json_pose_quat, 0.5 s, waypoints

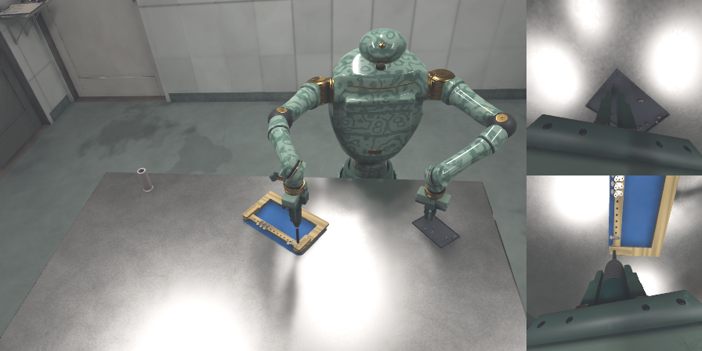R 656 -334 205, -1 -1 -100, -93 38 0, 35. L 514 164 30, 0 1 -100, 49 87 1, 11. Base. Camera 1647 -252 1282, -74 -13 -66, -8 99 -11
{"right": {"position": [0.656, -0.334, 0.205], "rotation": [0.007, 0.557, -0.830, 0.004], "gripper": 0.035}, "left": {"position": [0.514, 0.164, 0.030], "rotation": [0.004, -0.255, -0.967, -0.005], "gripper": 0.011}, "base": [0.000, 0.000, 0.000]}

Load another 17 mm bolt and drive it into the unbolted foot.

{"right": {"position": [0.656, -0.334, 0.207], "gripper": 0.025}, "left": {"position": [0.516, 0.158, 0.015], "rotation": [0.000, -0.231, -0.973, -0.005]}}
